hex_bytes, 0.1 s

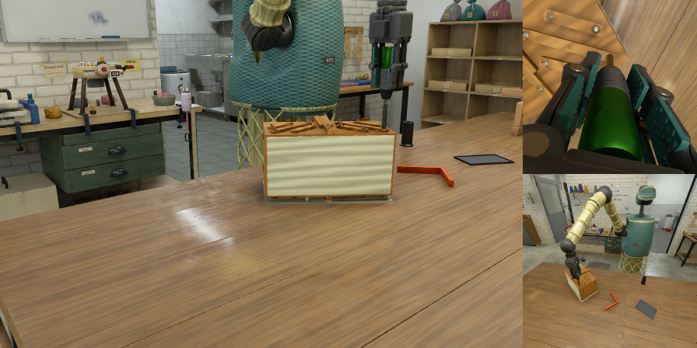R 287 96 1068, 1 100 2, 68 1 -73, 29. Base. Camera 387, 0 29 96, 100 1 0

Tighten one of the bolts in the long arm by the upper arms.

800800800800800800FD9800800800
